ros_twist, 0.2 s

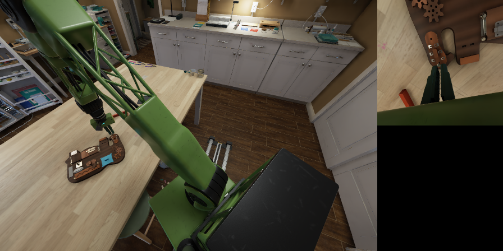R 685 214 29, -13 1 -99, 14 99 0, 6. Base. Camera -2 145 710, 48 -41 -78, -65 -76 0

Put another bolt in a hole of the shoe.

twist: {linear: {x: -0.002, y: 0.001, z: -0.021}, angular: {x: 0.00, y: 0.00, z: 0.00}}
gripper: {position: 0.000}
cmd_vel: {linear: {x: 0.000, y: 0.000}, angular: {z: 0.00}}
